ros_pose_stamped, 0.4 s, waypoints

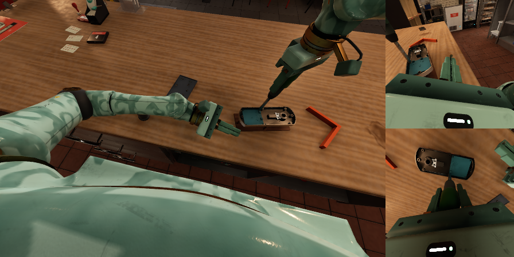R 503 -181 182, 1 0 -100, -62 79 0, 35. L 366 -87 88, -13 -97 -19, -92 19 -34, 2. Base. Camera 173 13 481, 40 9 -91, 23 -97 0
right_pose: {position: {x: 0.5027, y: -0.1811, z: 0.1815}, orientation: {x: -0.326, y: 0.945, z: -0.001, w: 0.003}}
right_gripper: {position: 0.0348}
left_pose: {position: {x: 0.3656, y: -0.0871, z: 0.0875}, orientation: {x: 0.397, y: -0.661, z: 0.499, w: 0.397}}
left_gripper: {position: 0.0015}
base: {forward: 0.0000, left: 0.0000, turn_left: 0.000}

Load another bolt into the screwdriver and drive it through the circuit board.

right_pose: {position: {x: 0.5027, y: -0.1811, z: 0.1855}, orientation: {x: -0.326, y: 0.945, z: -0.001, w: 0.003}}
right_gripper: {position: 0.0248}
left_pose: {position: {x: 0.3653, y: -0.0862, z: 0.0869}, orientation: {x: 0.397, y: -0.661, z: 0.499, w: 0.397}}
left_gripper: {position: 0.0001}
base: {forward: 0.0000, left: -0.0003, turn_left: 0.000}
